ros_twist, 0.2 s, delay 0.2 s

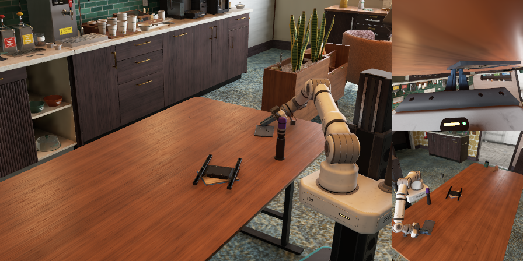R -211 -649 21, 77 -41 -48, 47 88 0, 6. Base. Camera 1498 866 930, -59 -71 -39, -77 64 0

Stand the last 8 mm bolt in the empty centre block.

twist: {linear: {x: 0.091, y: 0.052, z: 0.042}, angular: {x: 0.05, y: 0.22, z: 0.38}}
gripper: {position: 0.000}
cmd_vel: {linear: {x: 0.000, y: 0.000}, angular: {z: 0.00}}
